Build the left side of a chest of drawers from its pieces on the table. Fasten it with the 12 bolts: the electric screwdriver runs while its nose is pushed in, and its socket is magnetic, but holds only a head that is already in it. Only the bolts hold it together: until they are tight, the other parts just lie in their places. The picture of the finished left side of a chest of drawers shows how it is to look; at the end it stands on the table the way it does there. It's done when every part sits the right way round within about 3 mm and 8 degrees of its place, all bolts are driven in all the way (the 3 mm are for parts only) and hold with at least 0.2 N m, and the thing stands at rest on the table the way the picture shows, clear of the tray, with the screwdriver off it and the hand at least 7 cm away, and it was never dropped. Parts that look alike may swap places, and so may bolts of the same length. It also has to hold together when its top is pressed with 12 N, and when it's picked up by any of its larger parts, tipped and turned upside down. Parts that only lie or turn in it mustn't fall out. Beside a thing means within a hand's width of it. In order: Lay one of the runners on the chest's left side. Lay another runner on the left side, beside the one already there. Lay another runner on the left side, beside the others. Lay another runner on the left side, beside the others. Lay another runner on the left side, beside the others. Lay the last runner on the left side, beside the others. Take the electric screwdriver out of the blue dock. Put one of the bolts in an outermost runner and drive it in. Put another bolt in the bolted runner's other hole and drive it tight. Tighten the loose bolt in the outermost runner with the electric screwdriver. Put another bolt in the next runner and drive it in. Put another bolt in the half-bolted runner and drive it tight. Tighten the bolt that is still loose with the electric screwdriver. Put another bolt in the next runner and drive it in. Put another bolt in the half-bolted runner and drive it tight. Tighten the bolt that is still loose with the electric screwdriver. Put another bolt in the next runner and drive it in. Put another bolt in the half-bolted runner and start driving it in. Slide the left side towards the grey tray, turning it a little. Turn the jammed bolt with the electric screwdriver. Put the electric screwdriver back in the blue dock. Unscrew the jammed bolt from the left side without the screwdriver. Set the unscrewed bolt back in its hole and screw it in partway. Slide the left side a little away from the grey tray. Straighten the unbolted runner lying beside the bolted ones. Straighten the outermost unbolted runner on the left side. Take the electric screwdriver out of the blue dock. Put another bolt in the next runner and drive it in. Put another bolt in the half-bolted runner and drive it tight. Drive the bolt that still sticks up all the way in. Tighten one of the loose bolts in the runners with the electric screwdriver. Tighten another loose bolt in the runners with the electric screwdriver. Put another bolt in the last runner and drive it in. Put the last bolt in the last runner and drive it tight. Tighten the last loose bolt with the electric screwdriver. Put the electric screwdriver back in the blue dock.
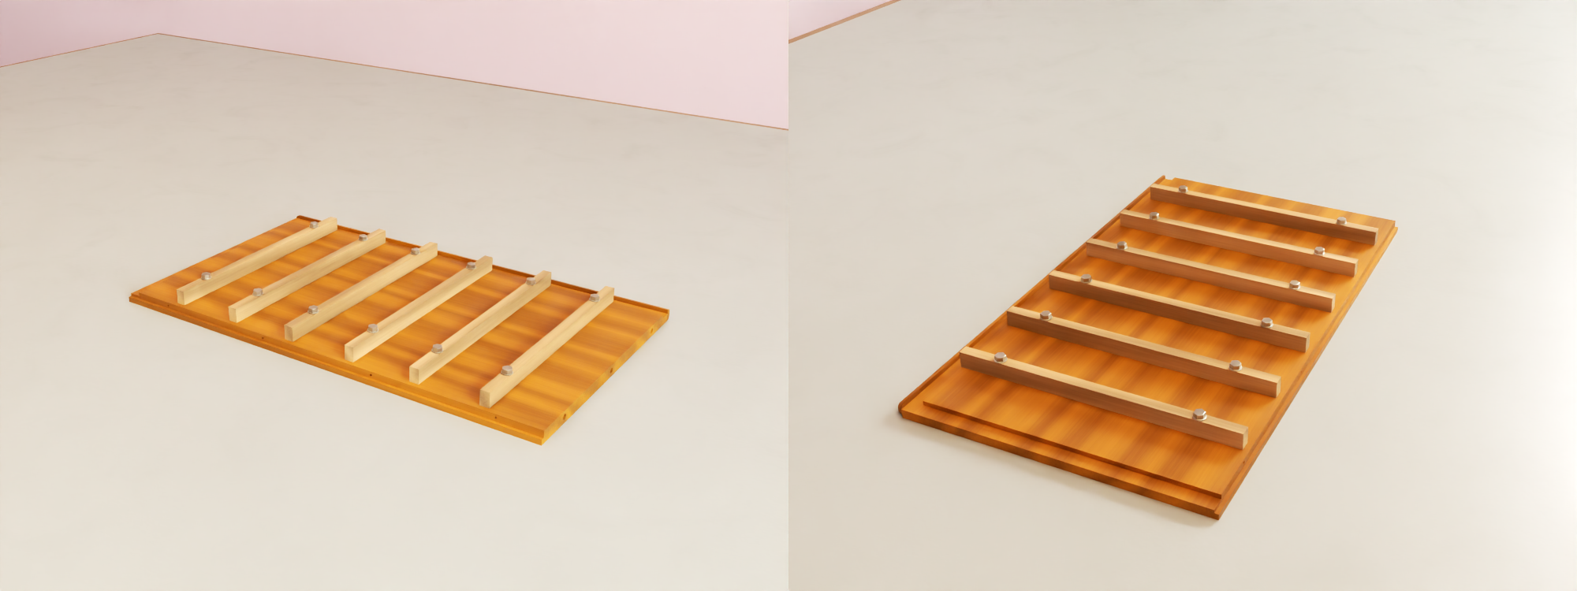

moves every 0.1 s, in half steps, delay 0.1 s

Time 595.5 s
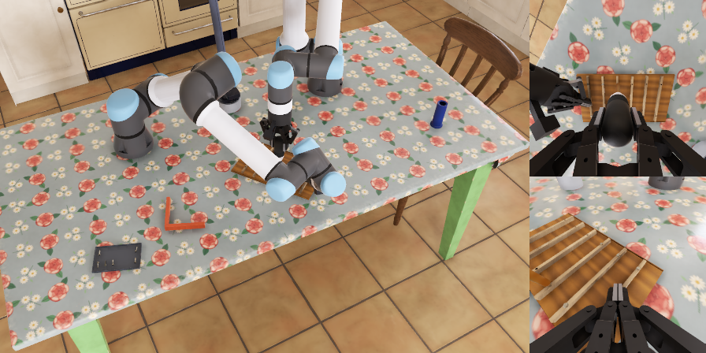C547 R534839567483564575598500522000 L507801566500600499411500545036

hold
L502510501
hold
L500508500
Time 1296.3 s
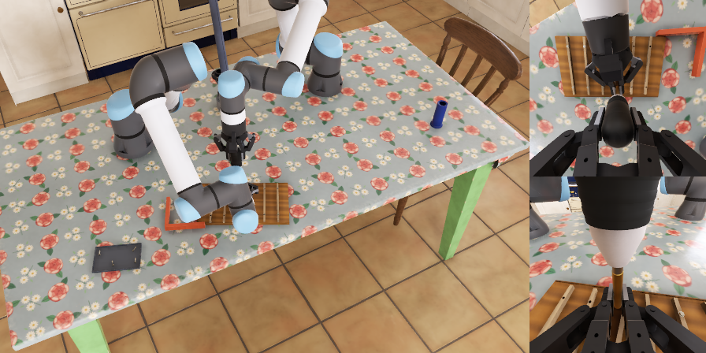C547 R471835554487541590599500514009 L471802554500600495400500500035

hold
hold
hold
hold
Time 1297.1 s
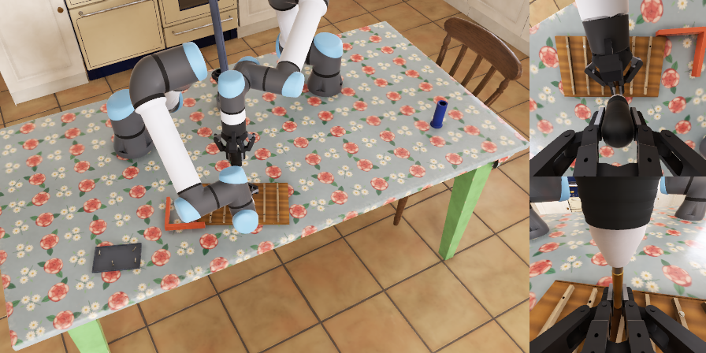C547 R471835554487541590599500514009 L471802554500600495400500500035

hold
hold
hold
hold
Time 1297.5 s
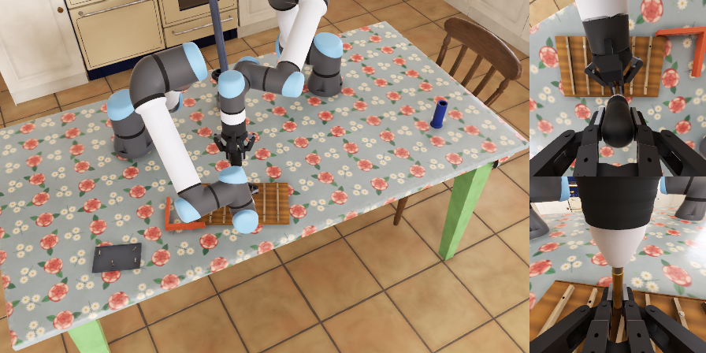C547 R471835554487541590599500514009 L471802554500600495400500500035

hold
hold
hold
hold
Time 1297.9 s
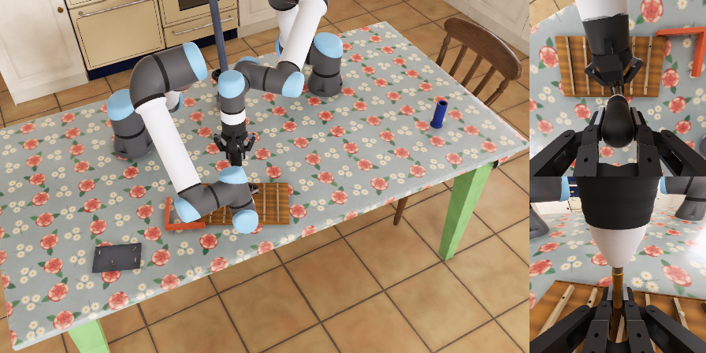C547 R471835554487541590599500514009 L471802554500600495400500500035

hold
hold
hold
hold
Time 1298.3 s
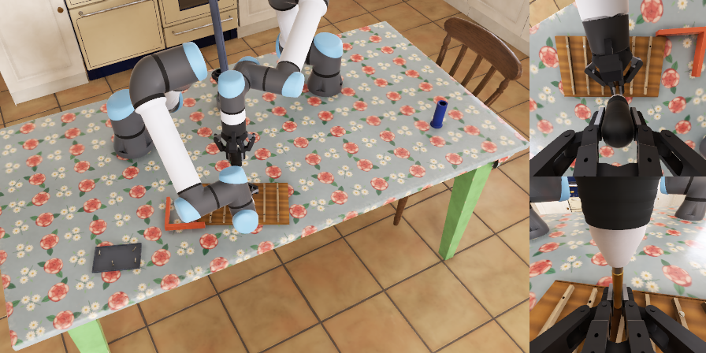C547 R471835554487542590599500514009 L471802554500600495400500500035

hold
hold
hold
hold
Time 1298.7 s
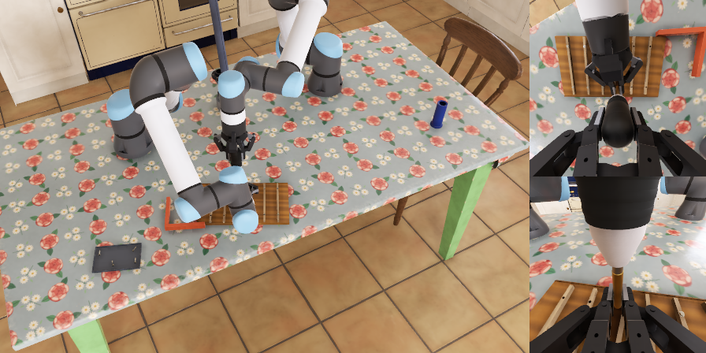C547 R471835554487542590599500514009 L471802554500600495400500500035

hold
hold
R502508501500500500514
R502504501500500500511 L500500500
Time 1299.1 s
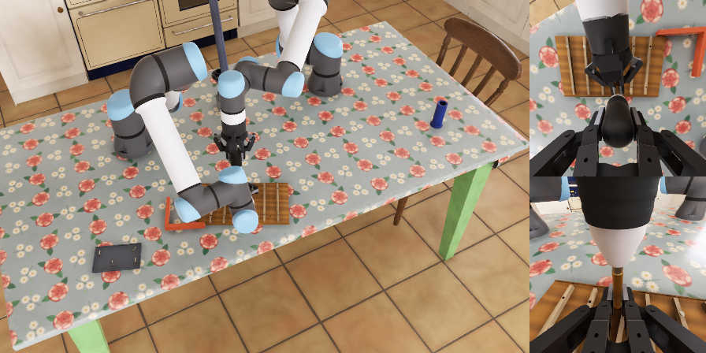C547 R471835554487542590599500514010 L471802554500600495400500500035

R502492501
R500488500
R500494500
R500500500500516500500
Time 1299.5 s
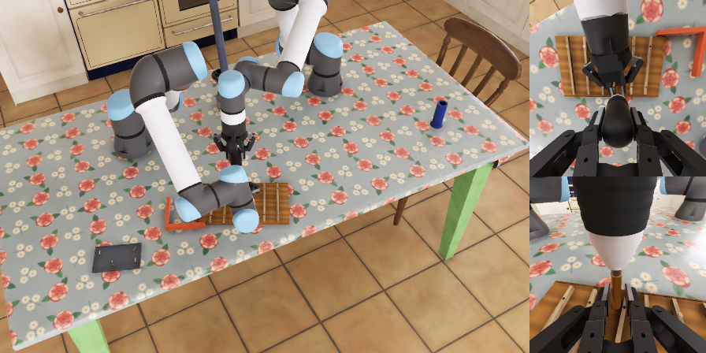C547 R472835554487542590599500514020 L471802554500600495400500500035

R500500500500542500500
R501500498500558500500
R501498498498564499500 L500500500
R499498497498564499500
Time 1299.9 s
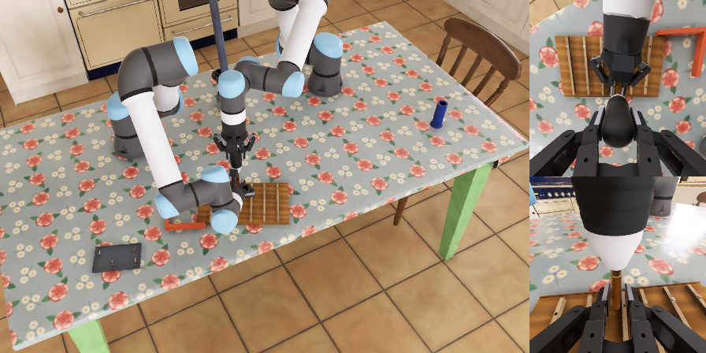C547 R472835554515541590599500483020 L471802554499600495400499500035

R498498499498564499500
R500500500498564499500
R500500500498564499500
R500500500500564500500
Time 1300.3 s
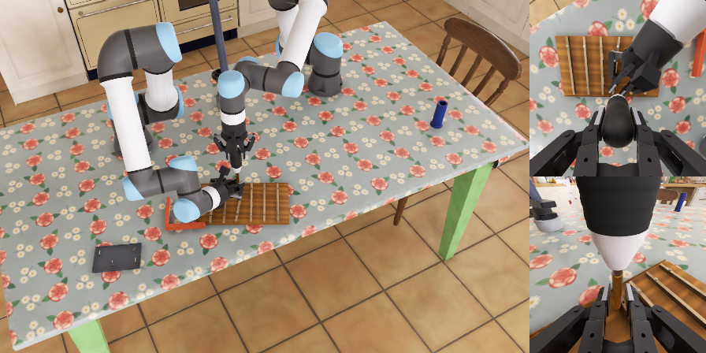C547 R472835554555542573580500440020 L471802554500600495400500500035

R500500500500564500500
R500500500498560499500
R500500500498554499500
R498500499498548499500
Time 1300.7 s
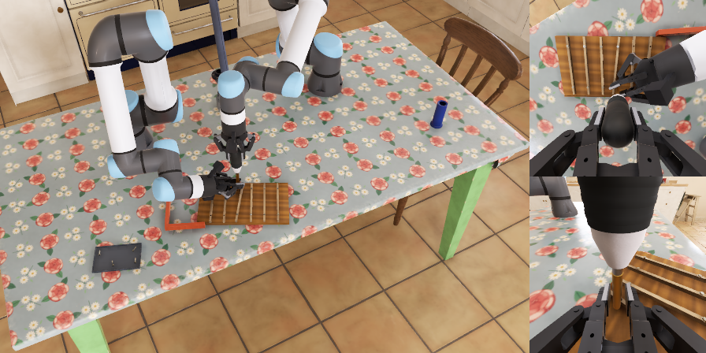C547 R472835554581541542546500411021 L471802554500600495400500500035

R498498499498542499500
R500498500498540499500
R499500502501538498500
R495498502502532496500
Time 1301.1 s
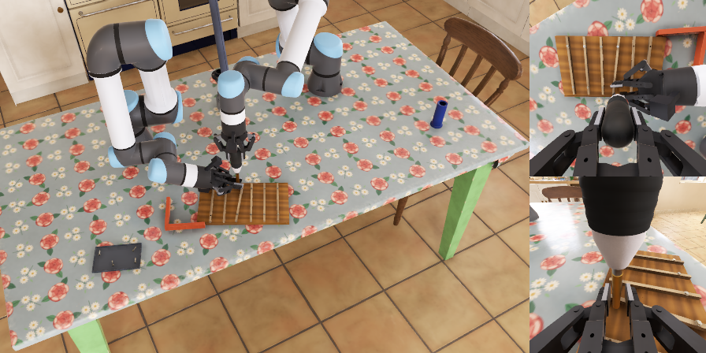C547 R472835554589543515517500401020 L471802554500600495400500500035

R483490499500518496500
R470482498
R466478498
R466478498 L500500500
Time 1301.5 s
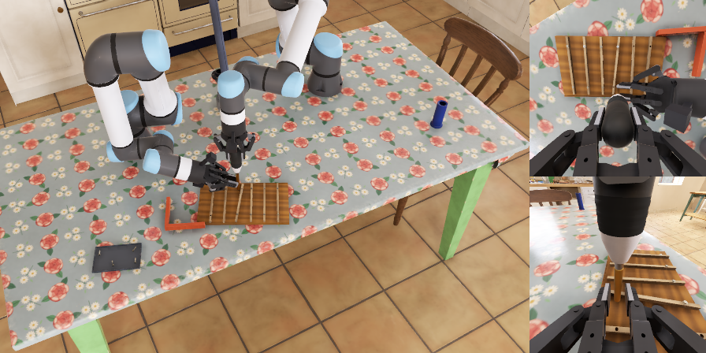C547 R467832554591541505505499400020 L471802554500600496400500500035

R468480499
R471482501
R485490500
hold
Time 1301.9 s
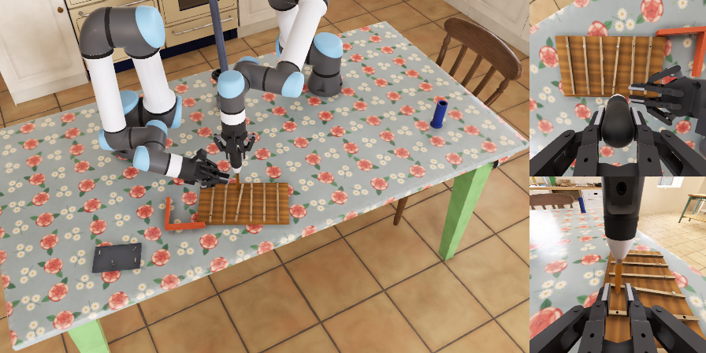C547 R460828553592540505505499400020 L471802554500600496400500500035

R500500500
hold
hold
hold
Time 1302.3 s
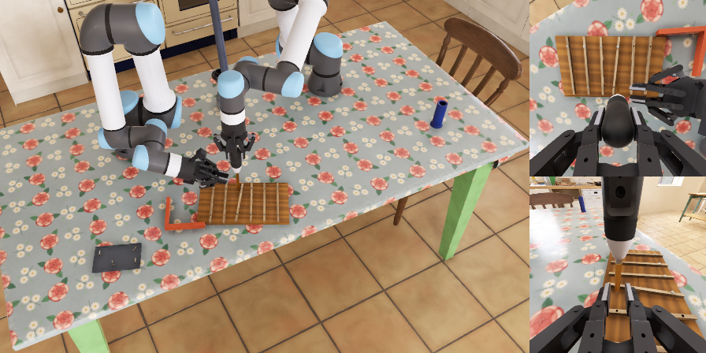C547 R460828553591541505505500400020 L471802554500600496400500500035

hold
hold
hold
hold
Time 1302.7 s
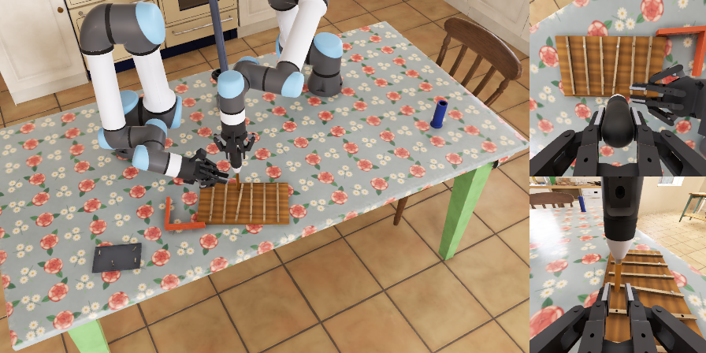C547 R460828553591541505505500400020 L471802554500600496400500500035

hold
hold
hold
hold
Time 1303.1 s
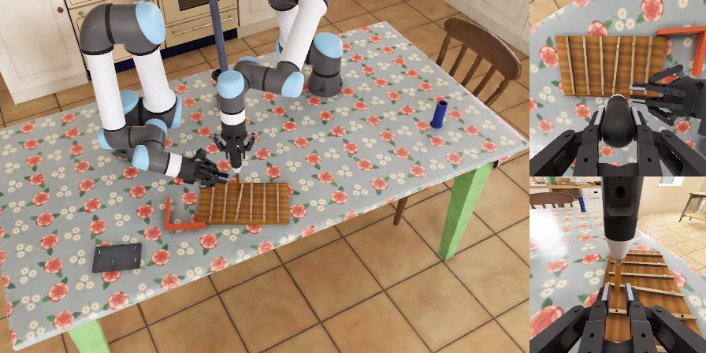C547 R460828553591541505505500400020 L471802554500600496400500500035

hold
hold
hold
hold
